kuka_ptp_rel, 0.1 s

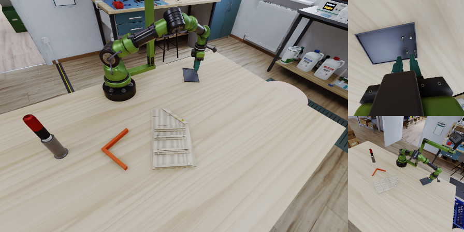R joints -51 57 53 82 -69 76 -146, 65 497 38, -1 0 -100, -83 55 1, 22. Camera 703 -203 584, -50 44 -74, 59 80 8

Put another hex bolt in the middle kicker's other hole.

PTP_REL {A1 -0.14, A2 -0.20, A3 -0.19, A4 0.65, A5 -0.42, A6 -0.90, A7 1.10}
GRIP(13.1)
